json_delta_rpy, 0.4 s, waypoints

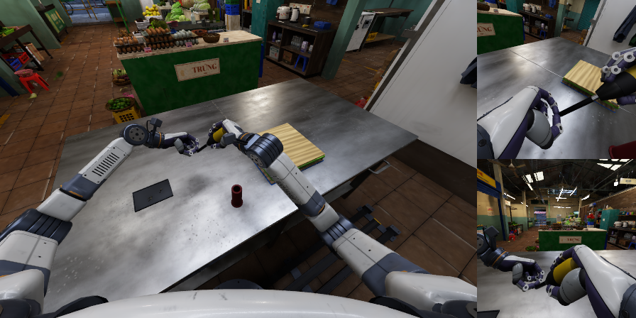R 557 89 230, 23 71 -67, 91 9 41, 27, tips 15 23 124, 24 64 125, 5 66 125, -10 43 56, -22 42 51. L 584 171 133, -24 -68 -69, -96 25 9, 0, tips 18 -41 106, 21 -54 108, 7 -45 63, -10 -43 56, -22 -41 51. Base. Head 0 48. Camera 129 0 600, 67 0 -74, 0 -100 0

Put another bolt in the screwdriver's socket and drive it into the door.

{"right": {"position": {"x": -0.1, "y": 2.4, "z": -1.7}, "rotation": {"roll": 0.2, "pitch": 0.1, "yaw": 0.1}, "grip": 0.12, "thumb": {"thumb_x": 3.9, "thumb_y": 30.2, "thumb_z": -10.0}, "index": {"index_x": -1.9, "index_y": -10.8, "index_z": -3.4}, "middle": {"middle_x": 0.8, "middle_y": -11.2, "middle_z": -4.5}, "ring": {"ring_x": -0.1, "ring_y": 0.1, "ring_z": -0.2}, "little": {"little_x": 0.7, "little_y": -0.8, "little_z": 0.8}}, "left": {"position": {"x": -0.2, "y": -4.0, "z": 2.5}, "rotation": {"roll": -1.7, "pitch": -0.6, "yaw": -1.2}, "thumb": {"thumb_x": 1.5, "thumb_y": -9.7, "thumb_z": -5.9}, "index": {"index_x": 0.0, "index_y": 10.9, "index_z": -7.1}, "middle": {"middle_x": 0.0, "middle_y": 0.0, "middle_z": 0.6}, "ring": {"ring_x": -0.2, "ring_y": 0.7, "ring_z": 0.6}, "little": {"little_x": 0.0, "little_y": -1.0, "little_z": 0.0}}, "base": {"forward": 0.1, "left": -0.1, "turn_left": 0.0}}
